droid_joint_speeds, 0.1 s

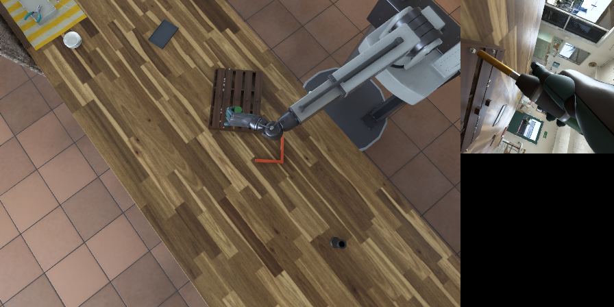R joints 5 76 165 -81 -62 21, 726 -261 171, -27 -90 -33, 96 -30 2, 0, tips 64 97 78, 21 44 88, 5 34 82, -11 34 77, -28 41 74. Torso joints 663. Base. Camera 1005 122 1434, -11 -17 -98, -79 61 -2

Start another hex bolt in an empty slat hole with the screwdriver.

[-0.03, 0.06, 0.073, 0.11, -0.15, -0.43, 1.00, 0.000, 0.000, 0.000, 0.000, 0.000, 0.000, 0.000, 0.000, 0.000, 0.000, 0.000, 0.000, 0.000, 0.000, 0.000, 0.000, 0.000, 0.000, 0.00]
